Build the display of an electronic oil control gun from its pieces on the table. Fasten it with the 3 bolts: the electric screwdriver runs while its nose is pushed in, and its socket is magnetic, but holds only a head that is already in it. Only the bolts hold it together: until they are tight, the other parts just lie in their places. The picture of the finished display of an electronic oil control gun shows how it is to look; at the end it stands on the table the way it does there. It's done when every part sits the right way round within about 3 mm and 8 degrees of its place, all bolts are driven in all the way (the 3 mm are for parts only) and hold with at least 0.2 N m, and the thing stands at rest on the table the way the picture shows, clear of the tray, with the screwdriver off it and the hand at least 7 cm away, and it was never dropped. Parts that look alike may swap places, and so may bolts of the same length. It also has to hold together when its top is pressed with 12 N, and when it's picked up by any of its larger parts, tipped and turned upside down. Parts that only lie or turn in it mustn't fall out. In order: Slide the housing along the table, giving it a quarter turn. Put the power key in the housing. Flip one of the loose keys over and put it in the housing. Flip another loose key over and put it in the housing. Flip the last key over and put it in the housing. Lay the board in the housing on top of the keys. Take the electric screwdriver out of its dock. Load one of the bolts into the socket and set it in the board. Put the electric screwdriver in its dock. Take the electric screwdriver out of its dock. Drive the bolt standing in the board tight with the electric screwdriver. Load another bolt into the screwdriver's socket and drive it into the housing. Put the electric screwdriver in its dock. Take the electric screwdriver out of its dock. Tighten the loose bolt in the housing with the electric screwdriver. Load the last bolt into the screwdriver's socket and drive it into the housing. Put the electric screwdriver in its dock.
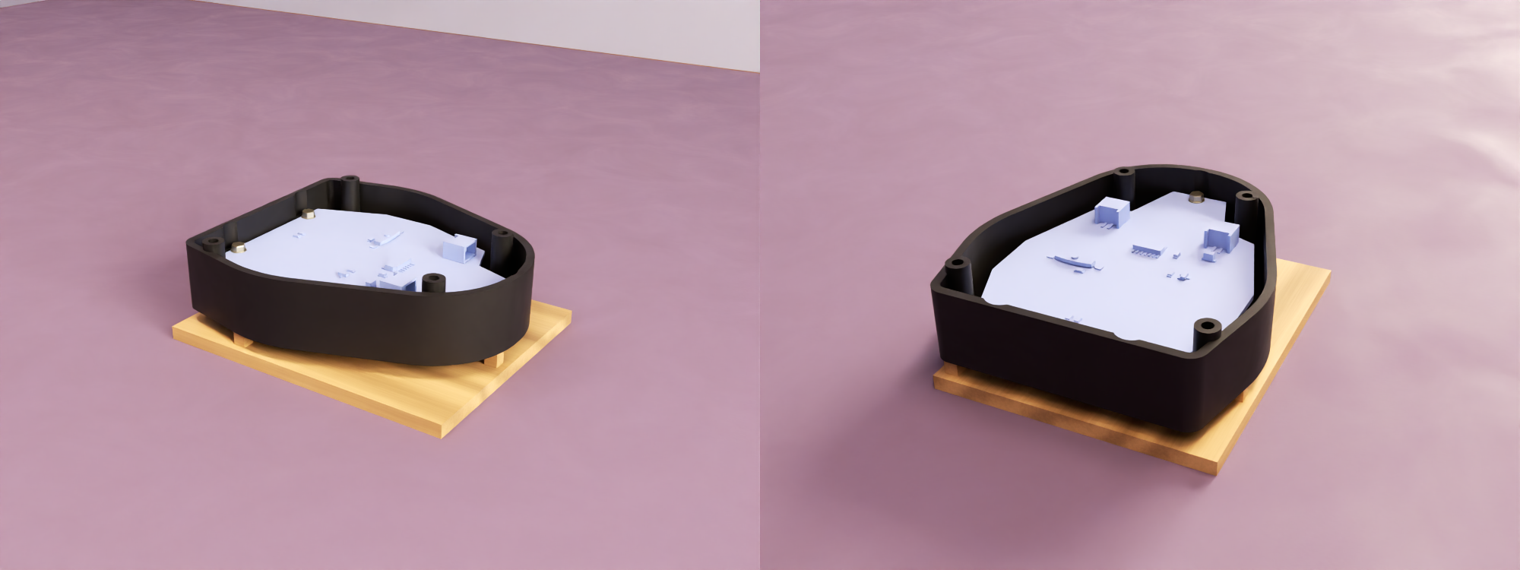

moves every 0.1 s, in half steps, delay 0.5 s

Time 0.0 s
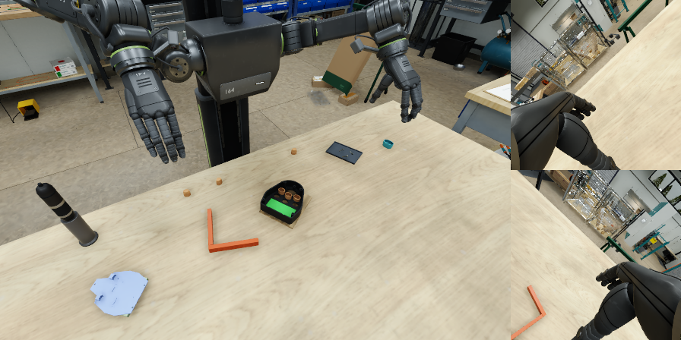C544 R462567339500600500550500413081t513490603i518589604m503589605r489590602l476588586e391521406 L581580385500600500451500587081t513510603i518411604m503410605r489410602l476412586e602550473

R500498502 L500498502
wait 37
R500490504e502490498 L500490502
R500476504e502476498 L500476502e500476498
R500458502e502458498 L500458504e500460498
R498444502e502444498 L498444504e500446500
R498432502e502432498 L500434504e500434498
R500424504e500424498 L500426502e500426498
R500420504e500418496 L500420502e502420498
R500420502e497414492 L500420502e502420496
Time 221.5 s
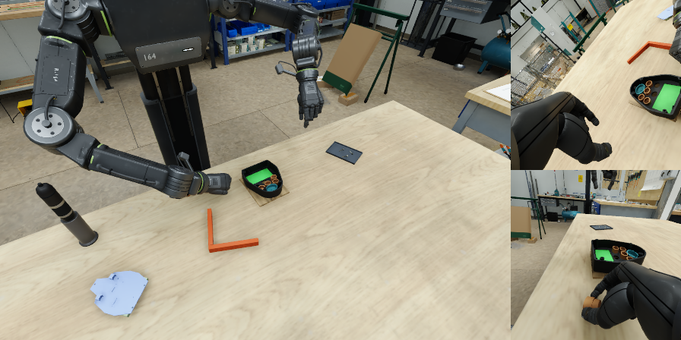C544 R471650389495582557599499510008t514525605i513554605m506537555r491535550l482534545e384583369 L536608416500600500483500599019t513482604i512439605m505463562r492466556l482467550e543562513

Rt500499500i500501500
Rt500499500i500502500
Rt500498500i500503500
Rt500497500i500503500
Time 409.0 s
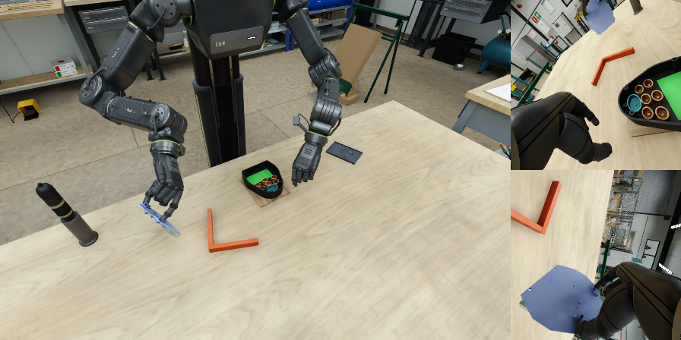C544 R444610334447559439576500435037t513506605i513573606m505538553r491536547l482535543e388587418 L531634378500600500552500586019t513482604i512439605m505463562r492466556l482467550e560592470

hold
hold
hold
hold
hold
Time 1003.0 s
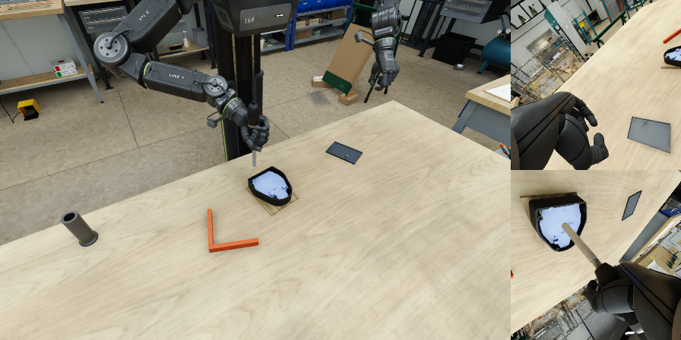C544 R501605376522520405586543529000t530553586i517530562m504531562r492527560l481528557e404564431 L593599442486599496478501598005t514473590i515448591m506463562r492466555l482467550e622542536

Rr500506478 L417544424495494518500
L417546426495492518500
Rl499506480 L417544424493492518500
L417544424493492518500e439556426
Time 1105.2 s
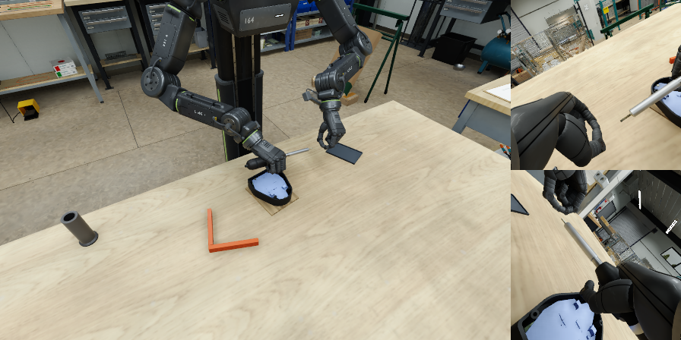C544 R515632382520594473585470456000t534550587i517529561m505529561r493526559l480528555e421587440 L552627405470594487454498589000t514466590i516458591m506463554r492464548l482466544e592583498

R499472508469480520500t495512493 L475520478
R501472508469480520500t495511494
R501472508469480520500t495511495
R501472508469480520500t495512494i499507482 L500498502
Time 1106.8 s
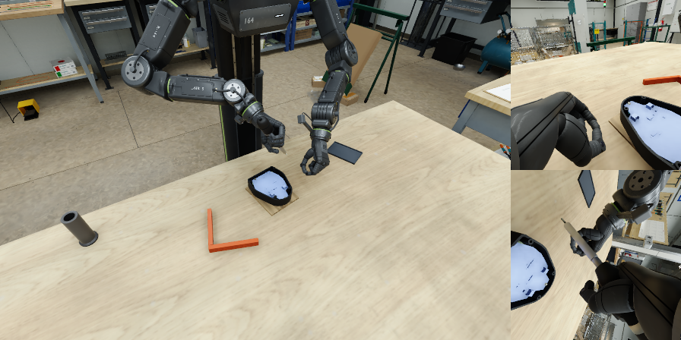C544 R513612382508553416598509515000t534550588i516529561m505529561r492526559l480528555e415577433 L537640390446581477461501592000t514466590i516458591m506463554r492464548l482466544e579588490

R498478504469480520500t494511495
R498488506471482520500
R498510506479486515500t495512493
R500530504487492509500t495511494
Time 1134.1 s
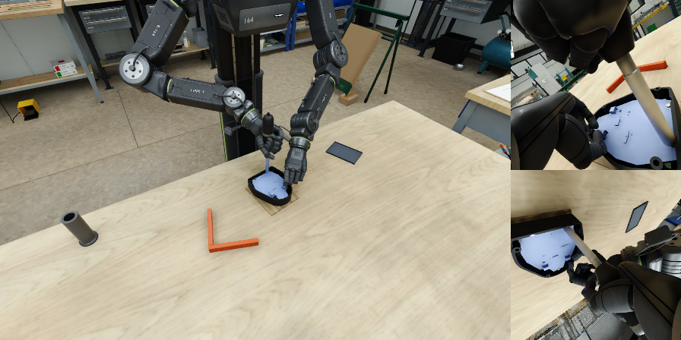C544 R512616383522522405583546530000t532552587i517530559m505529559r492526556l480528552e414577433 L522642380479593470515534593000t515469589i515452592m506463562r492466555l482467550e566584478

hold
L500512502
hold
Rl503505484 Lt500504502
Rt497511493
hold
hold
hold
Ri501507488
Rt496510494
hold
Rr500508482
hold
hold
hold
hold
Lt501504503
hold
Lt501504502
Rt495510494
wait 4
Lt502505502
hold
Rm501508489
hold
Rt496510494l502505484
hold
hold
hold
Rr499508482
hold
hold
Rm500507488
Lt501505502
Ri501508489
hold
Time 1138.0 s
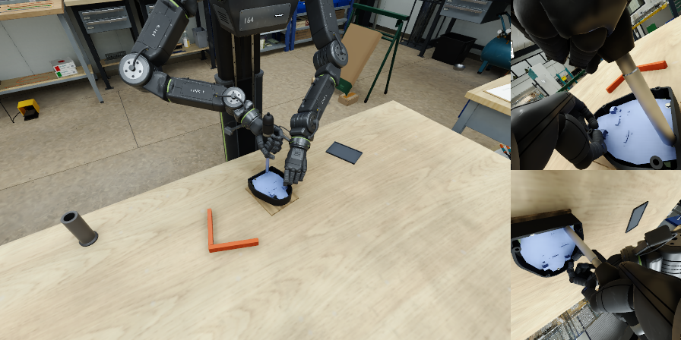C544 R512616383522522405583546530000t532553586i517530559m505529559r492525556l481529552e414577433 L522642380479593470515534593000t515469590i515452592m506463562r492466555l482467550e566584478

hold
Rt497510494
R500502498498502500500 Lt501504502
hold
hold
hold
hold
Rt496510495
hold
hold
Ri501507488
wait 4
R500502500498500500500
R498502500 Lt500504502
hold
hold
R500502498498500500500l502505485
Rt495511493
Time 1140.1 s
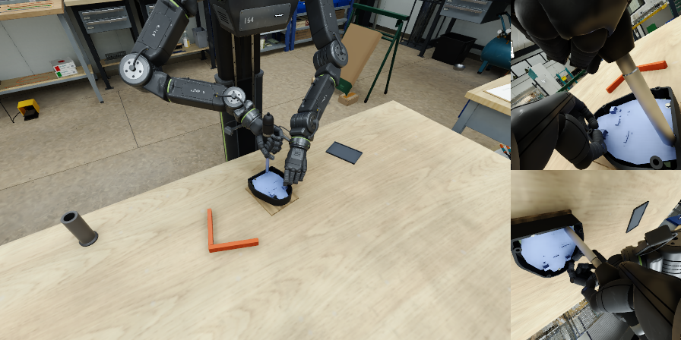C544 R512616383521523405583546530000t533553587i517530559m505529559r492525556l481528552e414577433 L522642380479593470515534593000t515468590i515452592m506463562r492466555l482467550e566584478

hold
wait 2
Rr500508482
Rt496510494
hold
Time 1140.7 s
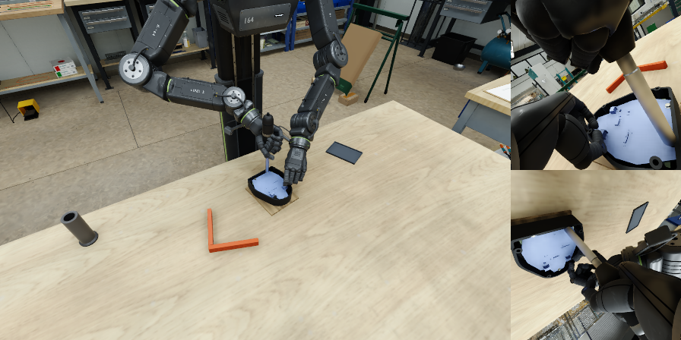C544 R512617383522523405583547530000t533553586i517530559m505529559r492525556l481528552e414577433 L522642380479593470515534593000t515468590i515452592m506463562r492466555l482467550e566584478

hold
Rm500507487
hold
Lt501504502
hold
hold
hold
Rt497510494
hold
hold
hold
hold
hold
hold
Rt496510494
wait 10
Rl501504485
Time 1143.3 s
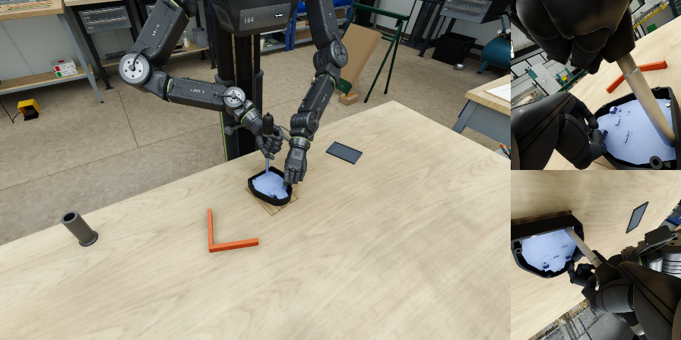C544 R512617383522523405583547530000t532553586i517530559m505529559r492525556l481528552e414577433 L522642380479593470515534593000t515468590i515452592m506463562r492466555l482467550e566584478

hold
hold
hold
hold
hold
Rm501507486
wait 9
Rt495510494i501507487
R500504500
hold
hold
Rl502505485
hold
R500504498t496510494
hold
hold
R500504500
Rt497510494
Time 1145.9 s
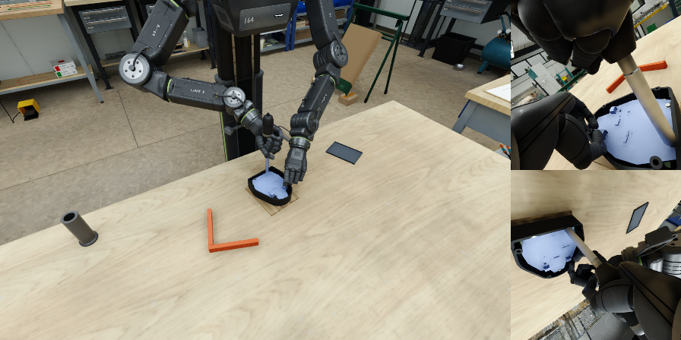C544 R512617384522523405583547530000t532553586i516530559m505529559r492525556l481528552e414577433 L522642380479593470515534593000t515468590i515452592m506463562r492466555l482467550e566584478

hold
R500504498
hold
R500504498
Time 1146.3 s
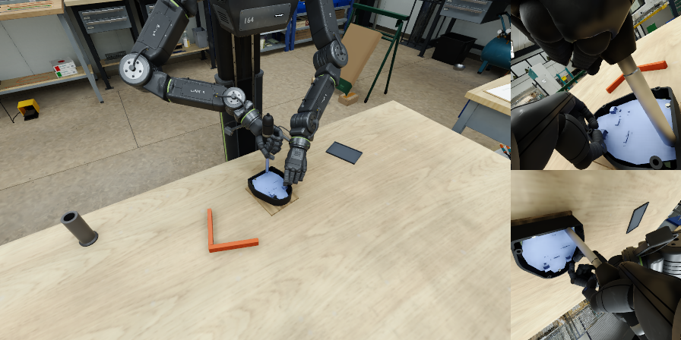C544 R512617384522523405583547530000t532553586i517530559m505529559r493525556l481528552e414577433 L522642380479593470515534593000t515468590i515452592m506463562r492466555l482467550e566584478

hold
R500504500
hold
R500504500i502507488
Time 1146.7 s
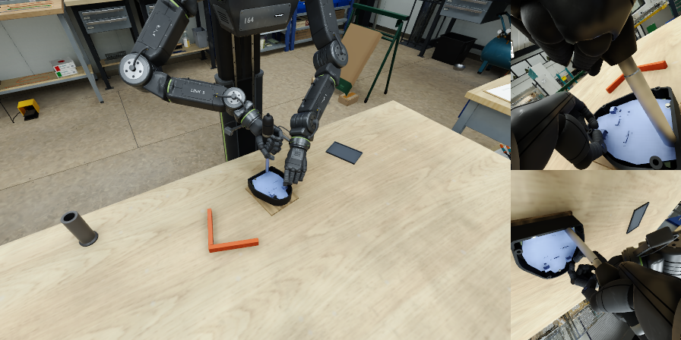C544 R512617384522523405583547530000t532553586i517530559m505529559r493525556l481528552e414577433 L522642380479593470515534593000t515468590i515452592m506463562r492466555l482467550e566584478

hold
R500506498r500509483
Ri501507488
Lt501505502
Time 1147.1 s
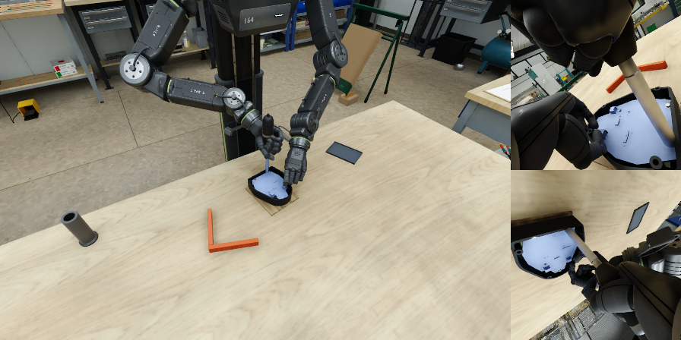C544 R512617384522523405583547530000t532553586i517530559m505529559r493525556l481528552e414577433 L522642380479593470515534593000t515468590i515452592m506463562r492466555l482467550e566584478

hold
R500504500
hold
hold
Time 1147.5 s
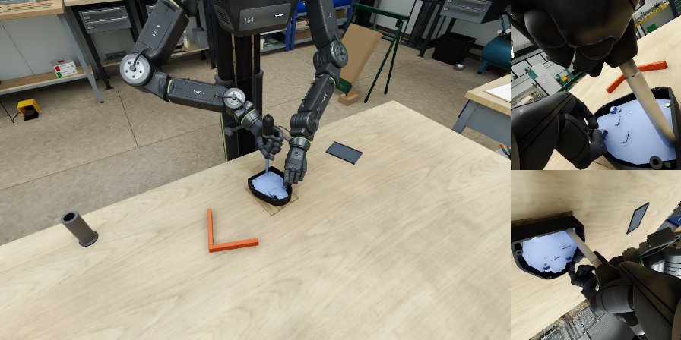C544 R512618383522523405583547530000t533553586i517530559m505529559r493525556l481528552e414577433 L522642380479593470515534593000t515468590i515452592m506463562r492466555l482467550e566584478

Rl501504485
hold
hold
Ri500507488
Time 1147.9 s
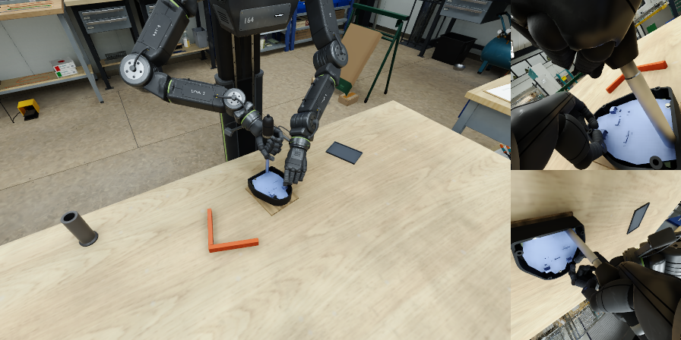C544 R512618383522523405583547530000t533553586i517530559m505529559r493525556l481528552e415577433 L522642380479593470515534593000t515468590i515452592m506463562r492466555l482467550e566584478

hold
Rm500506486 Lt501504502
hold
hold
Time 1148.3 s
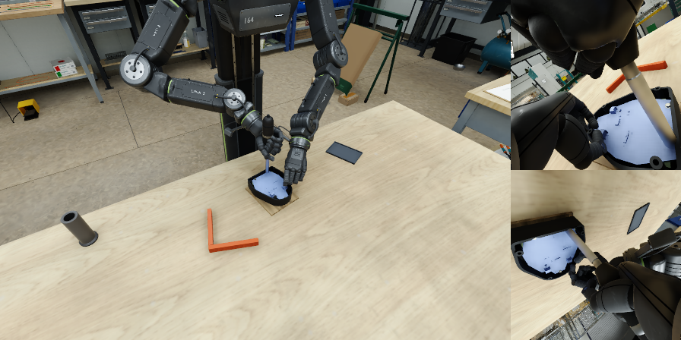C544 R512618384522523405583547530000t533553586i517530559m505529559r493525556l481528552e415577433 L522642380479593470515534593000t515468590i515452592m506463562r492466555l482467550e566584478

Rt496510494i501507488
R500504498
hold
hold
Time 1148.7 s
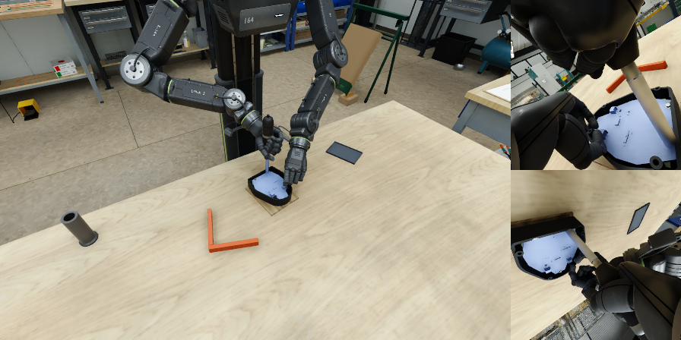C544 R512618384522523405583547530000t532553586i516530559m505529559r493525556l481528552e414577433 L522642380479593470515534593000t515468590i515452592m506463562r492466555l482467550e566584478

R500504500
hold
hold
hold
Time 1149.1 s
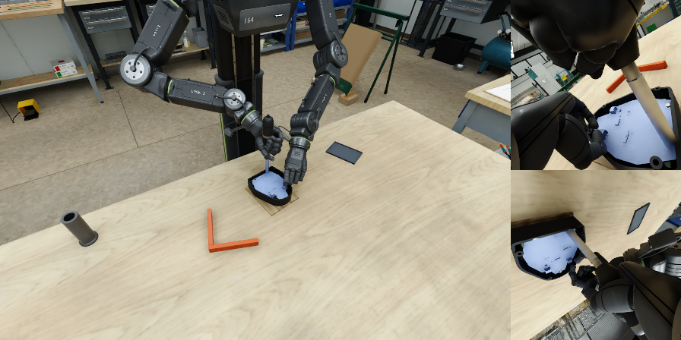C544 R512618384522523405583547530000t532553586i516530559m505529559r493525556l481528552e415577433 L522642380479593470515534593000t515468590i515452592m506463562r492466555l482467550e566584478

hold
hold
Ri502507488
Lt500504502
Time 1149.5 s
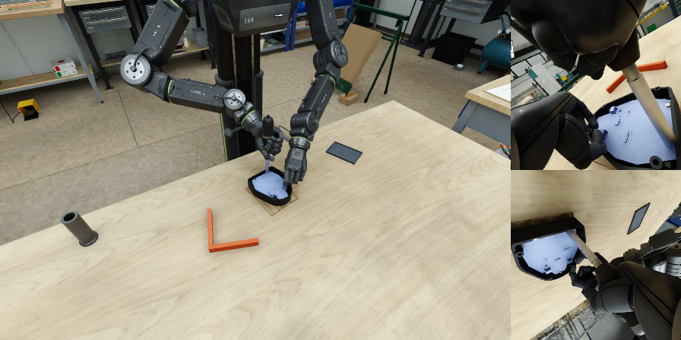C544 R512618384522523405583547530000t532553586i516530559m505529559r493525556l481528552e415578433 L522642380479593470515534593000t515468589i515452592m506463562r492466555l482467550e566584478

hold
Ri501507488
hold
R500504498
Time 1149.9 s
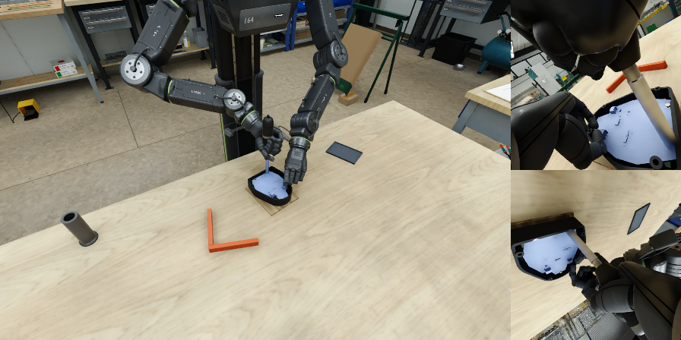C544 R512618384522523405583547530000t532553586i516530559m505529559r493525556l481528552e415578433 L522642380479593470515534593000t515468590i515452592m506463562r492466555l482467550e566584478

hold
hold
hold
Lt501504502
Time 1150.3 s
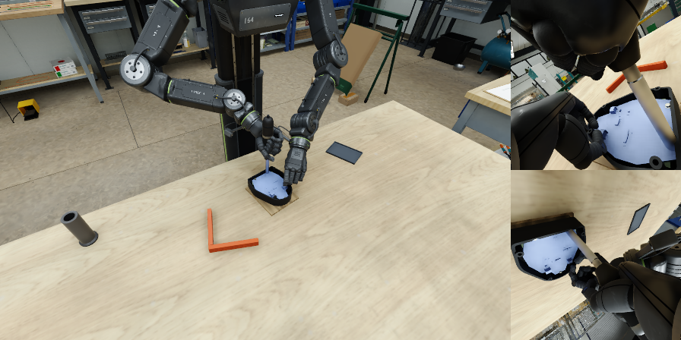C544 R512618384522523405583547531000t532553586i517530559m505529559r493525556l481528552e415578433 L522642380479593470515534593000t515468589i515452592m506463562r492466555l482467550e566584478

hold
hold
hold
Rt495510494
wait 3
R500498498
R500494498
R500490498t496510494
R500488500
R500488500
Rt497510494
Ri500507488
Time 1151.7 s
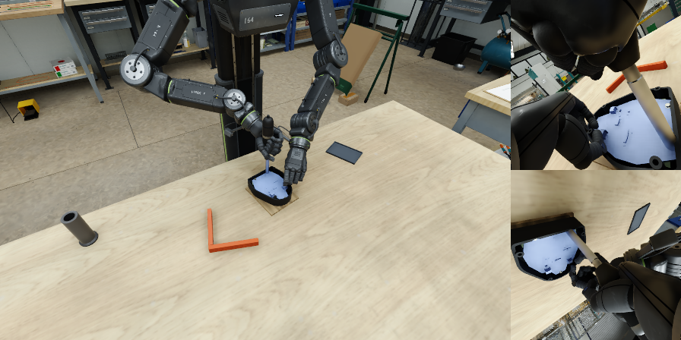C544 R512618384522524405583547531000t532553586i517530559m505529559r493525556l481529552e415577433 L522642380479593470515534593000t515468589i515452592m506463562r492466555l482467550e566584478

Rr500509484
hold
hold
R500498500
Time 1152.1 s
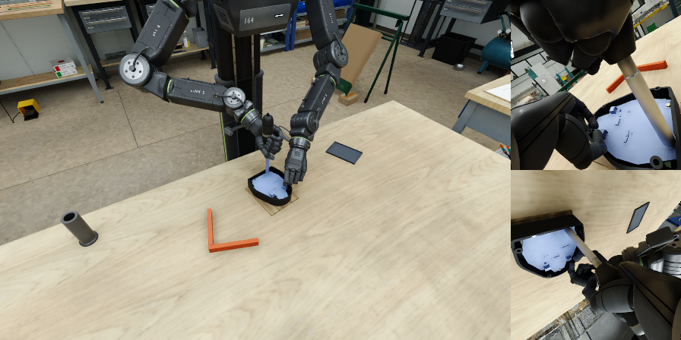C544 R512617383522522405583547530000t532553586i517530559m505529559r493525556l481528552e414577433 L522642380479593470515534593000t515468590i515452592m506463562r492466555l482467550e566584478

R500490500i501507488 Lt500504502
R500478502
R500470502
R500470502
R500478500
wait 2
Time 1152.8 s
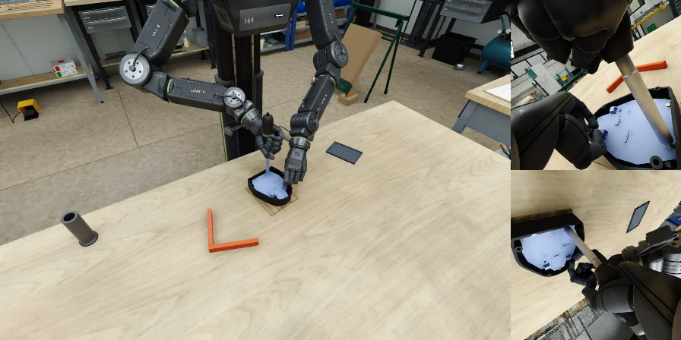C544 R512616383522522405583547530000t532553586i516530559m505529559r493525556l481529552e414576433 L522642380479593470515534593000t515468590i515452592m506463562r492466555l482467550e566584478

Ri502507487
hold
hold
hold
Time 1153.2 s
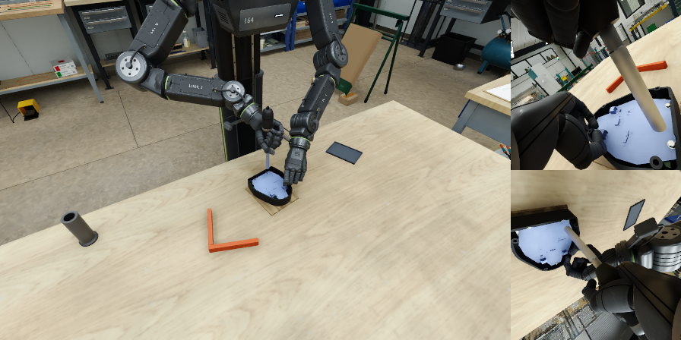C544 R512611383522522405583547530000t532553586i516530559m505529559r493525556l481529552e413575431 L522642380479593470515534593000t515468590i515452592m506463562r492466555l482467550e566584478

hold
hold
hold
hold
Ri501507487
hold
hold
hold
hold
hold
Ri500507487
Rt496510495
hold
hold
hold
Ri501507487
hold
Rr499509484
Rt496510493 Lt500503502
hold
Rm501506485
hold
Ri502507487
hold
hold
Lt500504502
hold
Ri501507487
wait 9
Ri500507487m500506485
hold
Lt501504502
Ri501507487
hold
hold
hold
hold
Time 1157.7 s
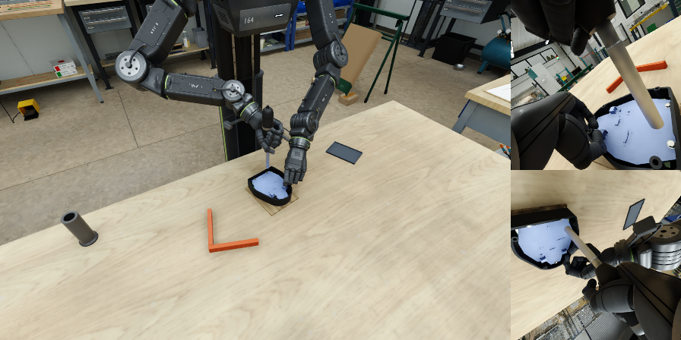C544 R512611383522522405583547530000t532554586i516530559m505529559r493525556l481529552e413575431 L522642380479593470515534593000t515468590i515452592m506463562r492466555l482467550e566584478

hold
Lt500504502
hold
hold
hold
hold
Ri502507487
hold
Rm501506485
hold
Ri501507487
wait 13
Ri500507487
hold
hold
Ri501507487
hold
hold
hold
hold
hold
hold
hold
Rl502505485
hold
hold
Rm500506485
hold
R502492502 L502508502
R502474500i502507487 L502494502
R502448500r499509485 L508480507498500500500
R502418502 L523464516
R500404506 L544454533498500500500t500503500i500496500
R502408506i501507487 L567456554502496498500t500502499
R502428504 L580462571506492496500t500501499
R502458502l501504485 L585468582510488495500
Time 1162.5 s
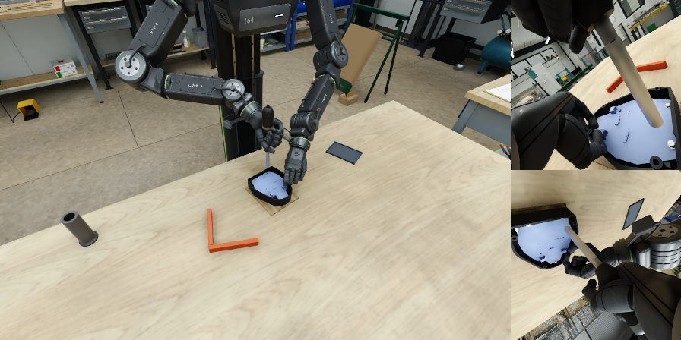C544 R512609383522522405583547530000t532554586i517530559m505529559r493525556l481529552e413573430 L522642380480593470515533593000t515470591i515452592m506463562r492466555l482467550e567585479

L587474588512488495500e586486570
L589474588514488495500
L588476590514488495500
L590474590514488495500
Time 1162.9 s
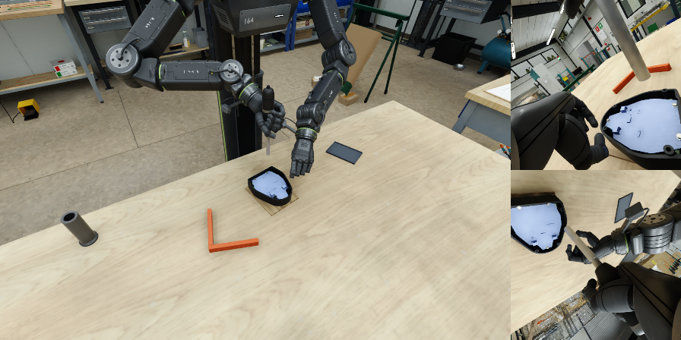C544 R512595383522522405583547530000t532554586i517530559m505529559r493525556l481529552e411568426 L528636385481593469515534593005t515473591i515449592m506463562r492466555l482467550e576585484

L588474590514486495500
R500498504 L588474590514486495500
Ri500507487 L589476588514486495500e559452574
L588476590514488495500
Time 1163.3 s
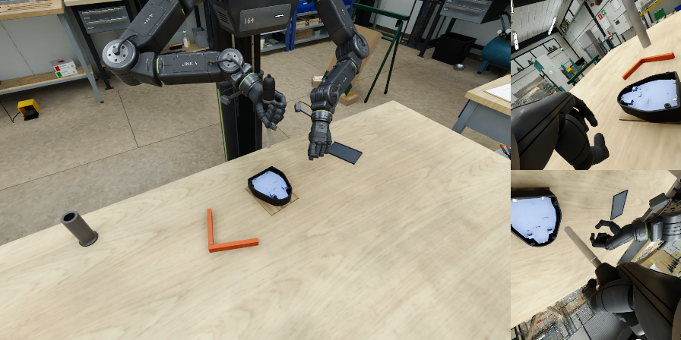C544 R512590383522522405583547530000t532554586i517530559m505529559r493525556l481529552e411565425 L546630401486596475508526596006t515473590i515448592m506463562r492466555l482467550e595582500

L588474590514488495500
L588474590514488495500
L588474590514486495500
L586476590514486493500
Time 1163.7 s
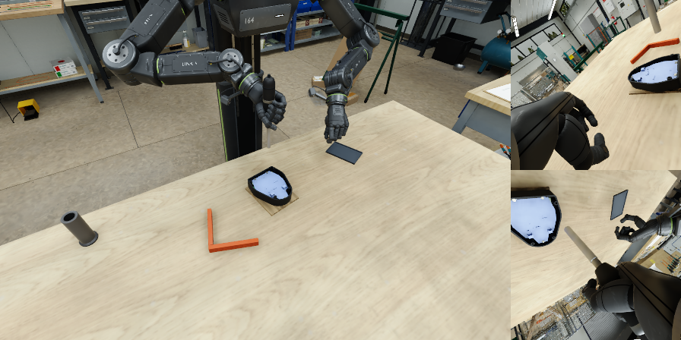C544 R512590383522522405583547530000t532554586i517530559m505529559r493525556l481529552e411565425 L562625417491598482500518598006t515473590i515448592m506463562r492466555l482467550e606576514

L585476586514486493500
Ri501507486 L577478577512488495500
L564482562510490497500
L540488539
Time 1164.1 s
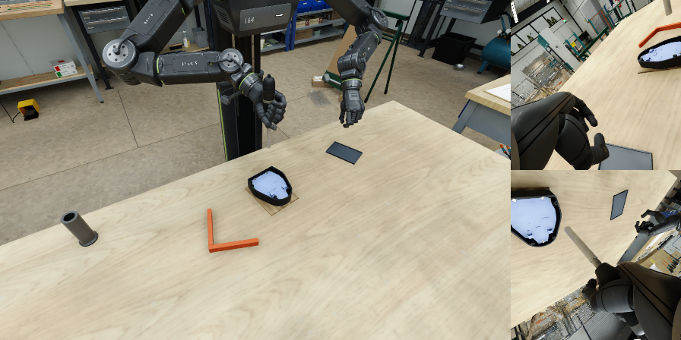C544 R512590383522522405583547530000t532554586i516530559m504529559r492525556l481529552e411565425 L578621433496599489493510599006t515473590i515448592m506463562r492466555l482467550e614566529

Rm501506485
hold
hold
Ri502507487
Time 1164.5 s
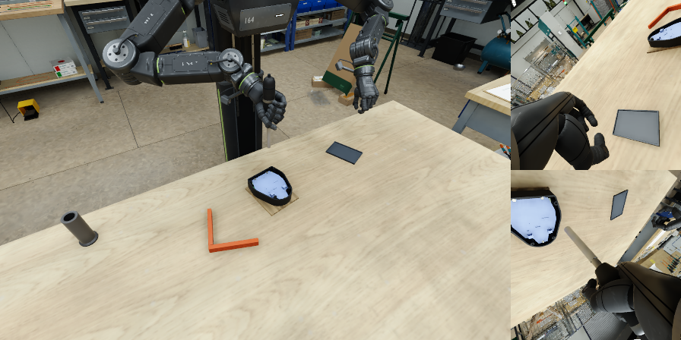C544 R512590383522522405583547530000t532554586i516530559m504529559r492525556l481529552e411565425 L592617448500600497485503599006t515473590i515448592m506463562r492466555l482467550e618554541

hold
hold
hold
Rr499509484
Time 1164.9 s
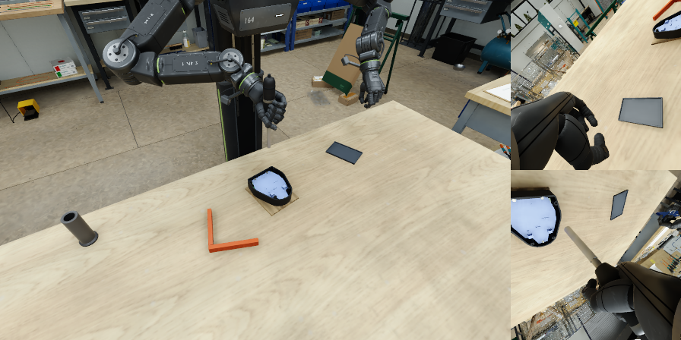C544 R512590383522522405583547530000t532554586i516530559m505529559r492525556l481529552e411565425 L596616451500600499483501599006t515473590i515448592m506463562r492466555l482467550e618552543

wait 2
Ri501507486
hold
B500497500
B500489500
B500479500
Ri500507487 B500470500
Rl500504485 B501461500
B501453500
B500447500
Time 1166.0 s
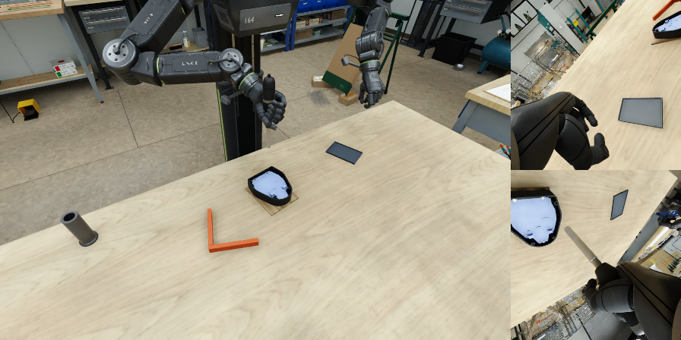C544 R511590383521522405583547530000t532554586i517530559m505529559r493525556l481529552e409565424 L595616450500600499483501599006t515473590i515448592m506463562r492466555l482467550e617552542

B500442500
B501438500
B501435500
B500434500
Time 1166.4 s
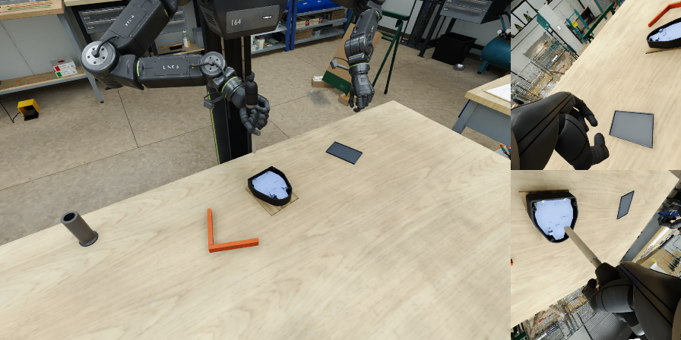C544 R497590374522522405583547530000t532554586i516530559m505529559r492525556l481529552e395565416 L580616442500600499483501599006t515473590i515448592m506463562r492466555l482467550e603552533

Ri501507486 B500435500
B501437500
B501440500
B500445500
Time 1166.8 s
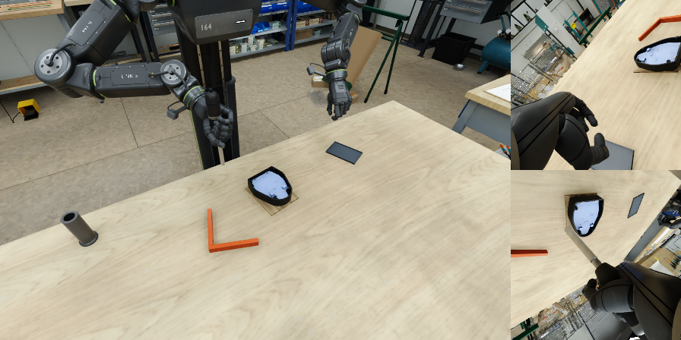C544 R473590361522522405583547530000t532554586i516530559m505529559r492525556l481529552e372565402 L557616428500600499483501599006t515473590i515448592m506463562r492466555l482467550e579552520

B500452500
Ri502507487 B501459500
B501467500
B500476501
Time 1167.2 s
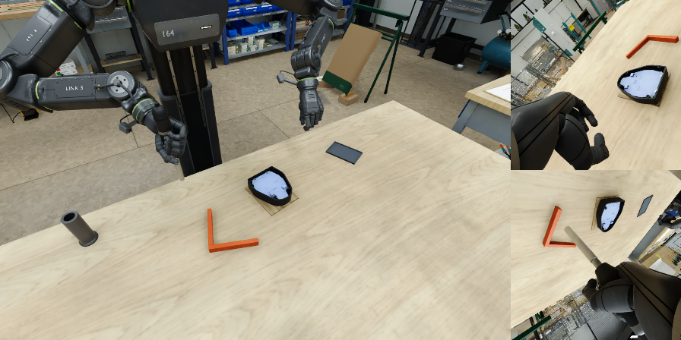C544 R449590347522522405583547530000t532554586i516530559m505529559r492525556l481529552e348565389 L533616414500600499483501599006t515473590i515448592m506463562r492466555l482467550e555552506

B500486500
hold
Rl501504485
hold
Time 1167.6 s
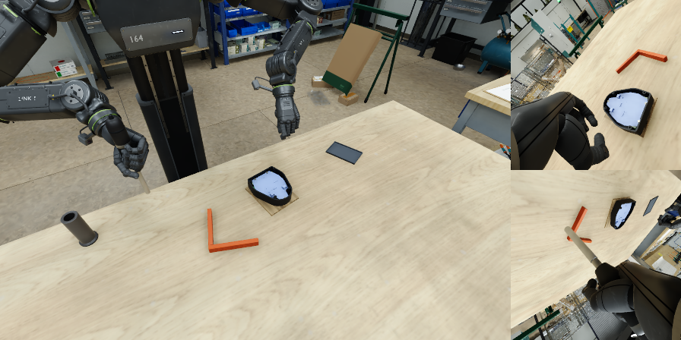C544 R433590337522522405583547530000t532554586i517530559m505529559r492525556l481529552e332565379 L516616405500600499483501599006t515473590i515448592m506463562r492466555l482467550e539552497

Ri501507487
hold
hold
hold
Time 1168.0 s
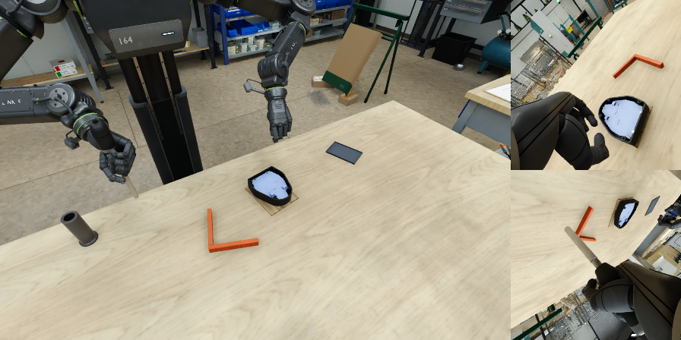C544 R430590336522522405583547530000t532554586i517530559m505529559r492525556l481529552e329566378 L514616403500600499483501599006t515473590i515448592m506463562r492466555l482467550e536552495

hold
hold
Ri500507487
hold
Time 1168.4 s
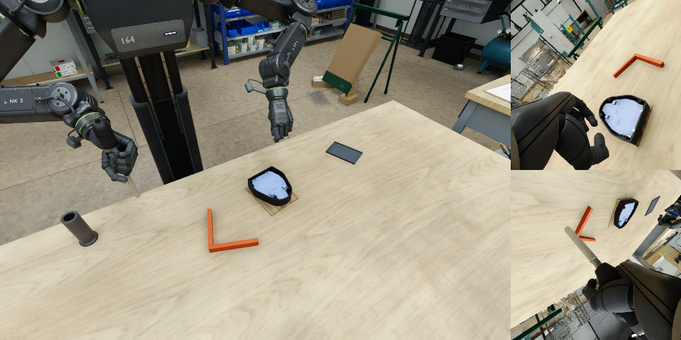C544 R430590336522522405583547530000t532554586i517530559m505529559r493525556l481529552e329565378 L514616403500600499483501599006t515473590i515448592m506463562r492466555l482467550e536552495

hold
hold
hold
hold
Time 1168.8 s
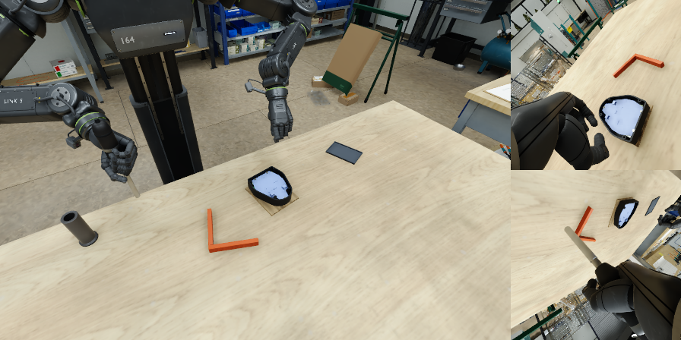C544 R430590336522522405583547530000t532554586i516530559m505529559r492525556l481529552e329565378 L514616403500600499483501599006t515473590i515448592m506463562r492466555l482467550e536552495

hold
R498498502
R484498499502504500500i501507487
R464498496502512500500
R436498492502520500500
R413498486500528502500
R397498485502532502500
R391498485502534502500
R389500485502536502500l500504485
R387502483502538502500i502507486m501506486
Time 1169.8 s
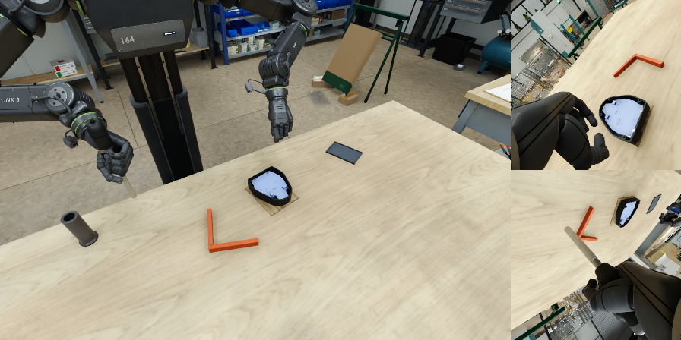C544 R425590335516523404585547525000t532554586i516530559m505529559r492525556l481529552e326563379 L514616403500600499483501599006t515473590i515448592m506463562r492466555l482467550e536552495

R389504483502538502500
R391508483502536500500
R407512484500530500500
R427516487500524502500
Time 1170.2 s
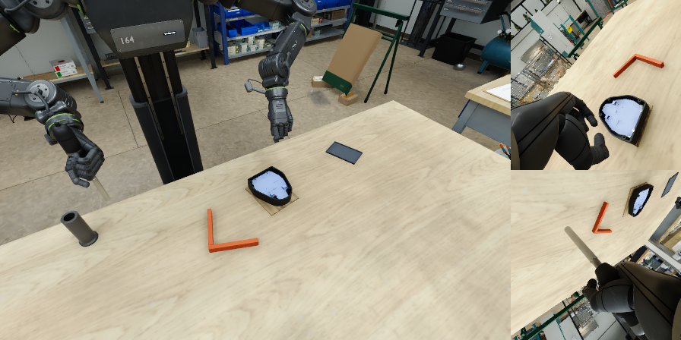C544 R405590332497524403588547508000t532554586i516530559m505529559r492525556l481529552e316552383 L514616403500600499483501599006t515473590i515448592m506463562r492466555l482467550e536552495

R454524493502516502500
R476530496502510502500
R492524501i501507487
Rl501504485
